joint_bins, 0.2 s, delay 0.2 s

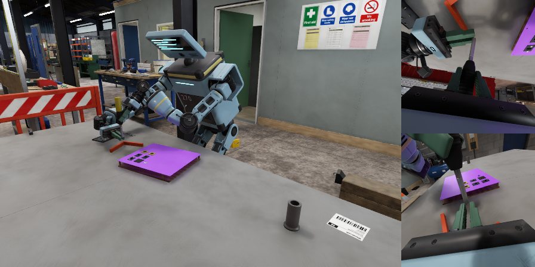R joints 82 14 -42 47 -64 78 -90, 615 -29 71, -12 96 -24, 99 13 0, 9. L joints 82 0 -46 97 10 -99 41, 613 -18 182, 69 -12 -71, 17 99 0, 30. Torso joints 368. Base. Camera 1184 1174 523, -66 -68 -32, -71 70 0

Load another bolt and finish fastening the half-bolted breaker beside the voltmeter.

128 131 129 128 129 131 128 22 129 129 129 129 130 127 127 1 128 128 128 128
